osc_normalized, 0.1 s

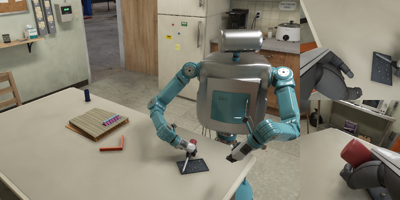R 350 -163 9, -40 19 -90, 26 96 9, 0, tips 35 64 102, 20 38 67, 5 38 66. L 510 35 178, -66 -34 -68, -74 44 50, 14, tips 15 -26 124, 15 -68 125, 7 -44 74. Base. Camera 1510 19 899, -85 -31 -43, -33 94 -3

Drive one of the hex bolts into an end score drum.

[0.008, -0.002, 0.001, 0.000, 0.000, 0.000, 1.00, -0.004, 0.006, 0.005, 0.000, 0.000, 0.000, 0.000, 0.000, 0.000, 0.000, 0.000, 0.000, 0.000, 0.000, 0.000, 0.70, 0.000, 0.000, 0.000, 0.000, 0.000, 0.000, 0.000, 0.000, 0.000, 0.000, 0.000, 0.000]
